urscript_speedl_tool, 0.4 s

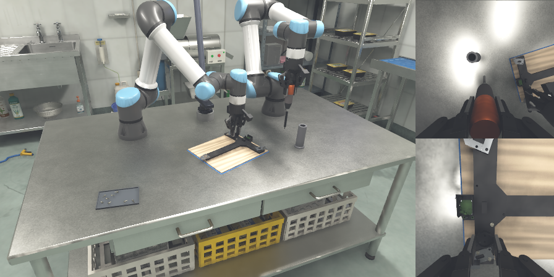R 138 647 1277, 0 100 0, -78 0 -62, 29. L 375 437 1268, 0 100 0, -94 0 -35, 35. Camera 700, 0 48 88, 100 0 0

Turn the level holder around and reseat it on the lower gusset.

speedl(in_tool([0.000, -0.001, 0.020, 0.00, 0.00, 0.00]), a=5) # right
rq_move(254) # right
speedl(in_tool([0.000, 0.000, 0.000, 0.00, 0.00, 0.00]), a=5) # left
rq_move(254) # left
